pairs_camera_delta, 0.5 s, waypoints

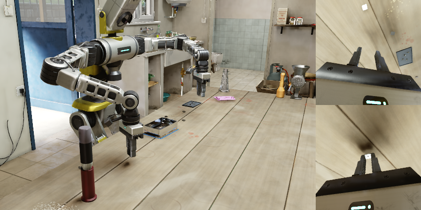R -101 182 1180, -1 96 28, -52 -25 82, 17. L 235 -62 1686, 0 96 28, -31 -27 91, 40. Base. Camera 553, 1 -96 -29

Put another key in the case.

R: position x=+28 y=-54 z=+71 rotation rx=+1.8 ry=-35.0 rz=-10.4 grip=-10
